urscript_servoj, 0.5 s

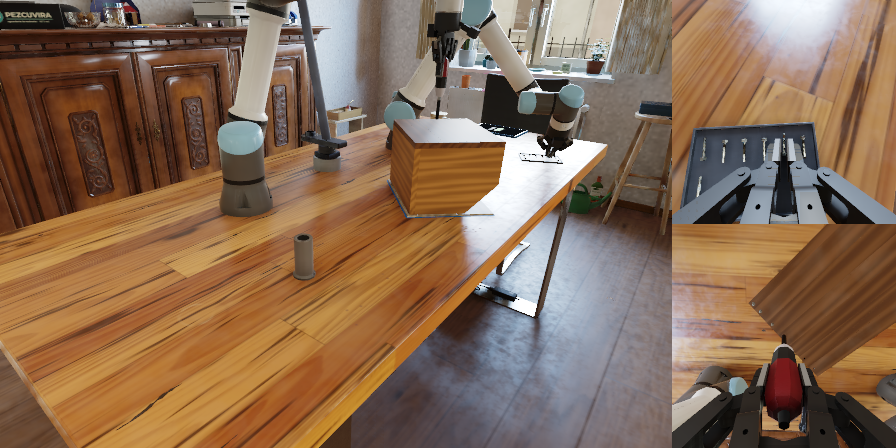R joints 49 15 71 86 90 46, 355 119 359, -1 0 -100, 5 -100 0, 31. L joints -24 30 110 141 123 89, 580 648 30, -21 51 -84, 92 39 1, 6. Camera 989 -1130 489, -58 69 -43, 76 64 1
servoj([0.8490, 0.2635, 1.2412, 1.4984, 1.5682, 0.8001]) # right
rq_move(164) # right
servoj([-0.4170, 0.5259, 1.9190, 2.4569, 2.1469, 1.5537]) # left
rq_move(237) # left

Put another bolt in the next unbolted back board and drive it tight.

servoj([0.8490, 0.2636, 1.2384, 1.4958, 1.5682, 0.8089]) # right
rq_move(195) # right
rq_move(254) # left
